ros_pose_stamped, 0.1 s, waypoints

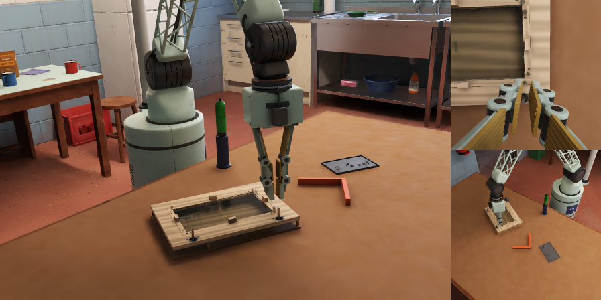R 134 -722 96, 0 -4 -100, 99 -11 0, 11. Base. Camera -254 -1656 574, 26 90 -35, 95 -30 -5
pose: {position: {x: 0.1341, y: -0.7217, z: 0.0963}, orientation: {x: 0.745, y: 0.667, z: -0.016, w: 0.015}}
gripper: {position: 0.0110}
base: {forward: 0.0000, left: 0.0000, turn_left: 0.000}

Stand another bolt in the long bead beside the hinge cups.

pose: {position: {x: 0.1424, y: -0.7169, z: 0.1005}, orientation: {x: 0.745, y: 0.667, z: -0.016, w: 0.015}}
base: {forward: 0.0001, left: 0.0001, turn_left: 0.000}
